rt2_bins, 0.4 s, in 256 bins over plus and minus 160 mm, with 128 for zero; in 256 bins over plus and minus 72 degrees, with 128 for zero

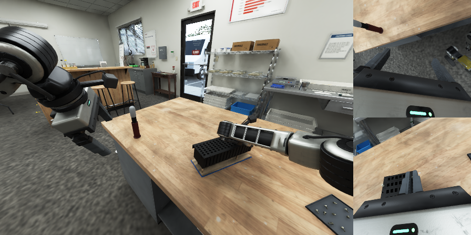R 667 -221 128, 53 -72 -46, -81 -59 0, 6. L 347 281 289, 42 0 -91, -78 -51 -36, 108. Base. Camera 129 22 477, 87 22 -45, 24 -97 0

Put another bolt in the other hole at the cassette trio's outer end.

0 127 126 128 128 128 128 254 128 128 128 128 128 128 5 128 128 128
